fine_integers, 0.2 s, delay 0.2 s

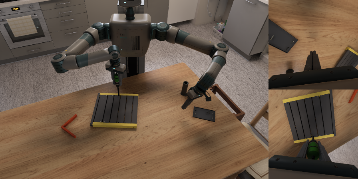R 422 -80 159, 0 0 -100, -34 -94 0, 37. L 575 376 93, -2 -35 -94, 57 -77 27, 2. Base. Camera 1431 92 1114, -70 -4 -71, -4 100 -2
42152,-7969,15907,-30929,5451,23,3666,57459,37626,9276,26775,8396,-1836,172,0,0,0

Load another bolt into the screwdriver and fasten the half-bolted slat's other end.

42179,-7986,15536,-30921,5457,64,2668,56488,28728,11309,21309,11934,-5202,7,2,-1,-4
